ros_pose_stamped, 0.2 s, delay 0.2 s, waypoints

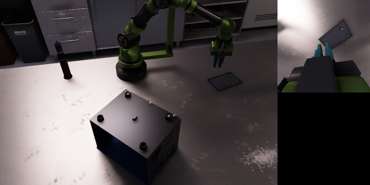R 148 417 869, -9 2 -100, 23 97 0, 14. Camera 1039 -63 1587, -72 7 -69, 13 99 -4
pose: {position: {x: 0.1481, y: 0.4172, z: 0.8690}, orientation: {x: -0.118, y: -0.992, z: -0.006, w: 0.048}}
gripper: {position: 0.0139}

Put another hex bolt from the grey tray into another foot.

pose: {position: {x: 0.1222, y: 0.4509, z: 0.8490}, orientation: {x: 0.108, y: -0.994, z: 0.004, w: 0.025}}
